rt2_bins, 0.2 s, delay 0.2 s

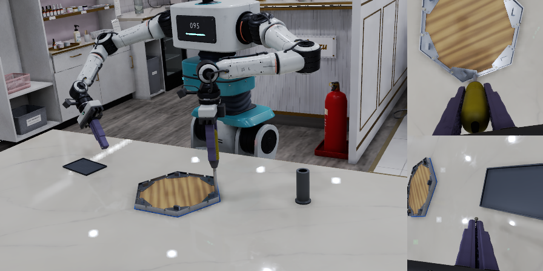R 473 -208 66, 12 69 -71, 9 -72 -68, 2. L 439 338 143, 0 0 -100, -83 -56 0, 34. Base. Camera 1464 1359 721, -66 -68 -34, -70 71 -7

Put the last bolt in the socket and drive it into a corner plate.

0 119 125 130 137 95 152 255 128 128 128 128 128 128 207 128 128 128
